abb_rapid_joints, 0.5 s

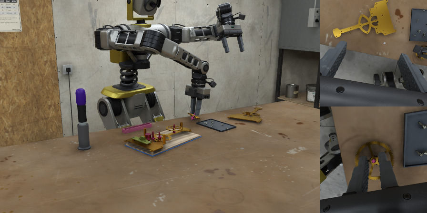R joints 91 -1 -115 89 -86 71 -1, 369 37 36, -3 -11 -99, 100 -2 -3, 17. L joints 91 76 -62 125 -87 93 34, 399 287 307, 41 -11 -91, -26 -97 0, 83. Torso joints 373. Base. Camera 1325 -1093 450, -70 67 -25, 69 72 -1
T_ROB_R: MoveAbsJ [91.3,-0.6,-115.5,88.5,-86.2,71.0,-1.5], vmax, fine, tool0;
T_ROB_R: g_MoveTo 17.4;
T_ROB_L: MoveAbsJ [90.6,75.9,-61.8,125.0,-87.4,92.9,34.3], vmax, fine, tool0;
T_ROB_L: g_MoveTo 82.9;
Set_torso [373.1];
Set_base [0.0,0.0,0.0];

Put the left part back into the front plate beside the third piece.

T_ROB_R: MoveAbsJ [91.1,-0.5,-115.5,88.3,-86.1,70.9,-1.8], vmax, fine, tool0;
T_ROB_R: g_MoveTo 0.4;
Set_base [0.0,-0.1,0.0];
